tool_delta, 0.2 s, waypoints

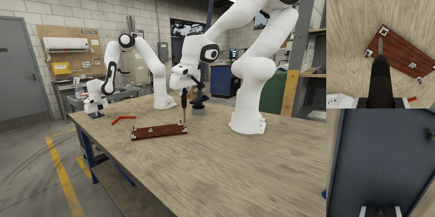R -559 390 1200, -1 100 1, 50 0 87, 12. L 99 172 805, -17 97 19, -74 0 -67, 28. Camera 1168, -2 30 95, 100 7 0

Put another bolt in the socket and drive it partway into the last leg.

R499500496500500500500 L500500499500500500472
